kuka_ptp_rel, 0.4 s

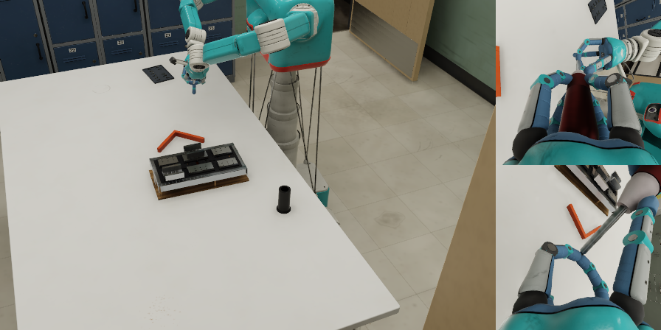R joints 67 30 -80 104 -135 31 -66, 420 98 146, 24 78 -58, 97 -25 6, 0, tips 0 -4 111, 92 0 112, 0 5 112, -91 0 113. L joints 94 74 -106 109 -28 41 -55, 424 185 236, -6 -72 -69, 39 -65 65, 27, tips 0 21 123, 21 0 123, 0 -19 122, -19 0 122. Torso joints 456. Base. Camera 754 2011 1233, -22 -76 -61, -96 28 1

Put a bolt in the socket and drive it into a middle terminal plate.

R: PTP_REL {A1 0.23, A2 0.19, A3 0.00, A4 0.06, A5 0.35, A6 -0.06, A7 -0.11}
R: GRIP(0.2)
R: SET_index({index_x 0.9, index_y 0.0, index_z -0.8})
L: GRIP(11.4)
